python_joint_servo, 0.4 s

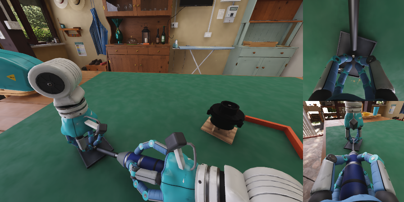R joints -3 20 -48 119 -150 31 -66, 298 31 62, 44 84 -33, 52 -53 -67, 27, tips 0 -20 122, 21 0 122, 0 20 123, -21 0 122. L joints 60 48 -82 109 -113 74 -87, 381 190 15, 0 0 -100, -95 -30 0, 13, tips 0 13 123, 14 0 123, 0 -14 123, -14 0 123. Torso joints 449. Base. Head 0 32. Camera 166 0 304, 85 0 -52, 0 -100 0
right.servo_j([-0.047, 0.355, -0.838, 2.078, -2.610, 0.549, -1.146])
right.gripper.move(0.027)
right.move_thumb(0.000, -0.020, 0.122)
right.move_index(0.021, 0.000, 0.122)
right.move_middle(0.000, 0.020, 0.123)
right.move_ring(-0.021, 0.000, 0.122)
left.servo_j([1.050, 0.839, -1.427, 1.903, -1.980, 1.289, -1.511])
left.gripper.move(0.013)
left.move_thumb(0.000, 0.013, 0.123)
left.move_index(0.014, 0.000, 0.123)
left.move_middle(0.000, -0.014, 0.123)
left.move_ring(-0.014, 0.000, 0.123)
torso.move(0.449)
base.move(0.000, 0.000, 0.000)
head.move(0.003, 0.552)

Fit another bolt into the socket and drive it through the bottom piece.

right.servo_j([-0.049, 0.354, -0.836, 2.081, -2.612, 0.551, -1.145])
right.gripper.move(0.013)
right.move_thumb(0.001, 0.007, 0.105)
right.move_index(-0.021, 0.005, 0.085)
right.move_middle(0.003, -0.024, 0.084)
right.move_ring(0.018, 0.006, 0.092)
left.servo_j([1.049, 0.839, -1.428, 1.902, -1.981, 1.288, -1.511])
left.gripper.move(0.000)
left.move_thumb(0.000, 0.006, 0.123)
left.move_index(0.008, 0.000, 0.123)
left.move_middle(0.000, -0.006, 0.123)
left.move_ring(-0.006, 0.000, 0.123)
base.move(0.000, 0.000, -0.001)
